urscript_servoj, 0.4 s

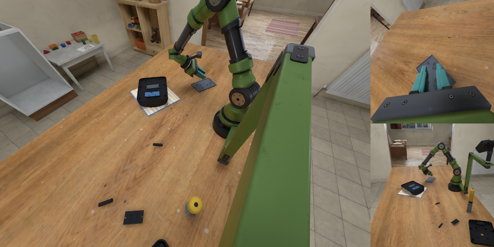R joints 19 30 5 112 -71 91 -40, 258 -213 99, -55 -53 -64, -52 82 -23, 23. Camera 16 436 537, 29 -51 -81, -87 -49 0
servoj([0.3247, 0.5317, 0.0890, 1.9605, -1.2440, 1.5825, -0.7048])
rq_move(193)

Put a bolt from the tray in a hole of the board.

servoj([0.3282, 0.6443, 0.0185, 2.0099, -1.4183, 1.4991, -0.7879])
